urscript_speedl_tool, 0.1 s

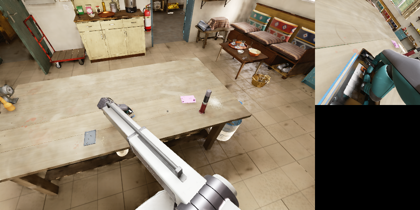R -265 875 711, 6 100 -5, 75 -1 66, 0, tips 18 36 104, 19 58 104, 7 33 75, -8 29 68, -17 30 60. Base. Camera 904, 0 73 68, 100 0 0

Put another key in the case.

speedl(in_tool([0.007, -0.001, 0.024, 0.00, 0.00, 0.00]), a=5)
rq_move(254)
set_thumb([0.000, 0.000, 0.000])
set_index([0.000, 0.000, 0.000])
set_middle([0.000, 0.000, 0.000])
set_ring([0.000, 0.000, 0.000])
set_little([0.000, 0.000, 0.000])
set_base([0.000, 0.000, 0.00])
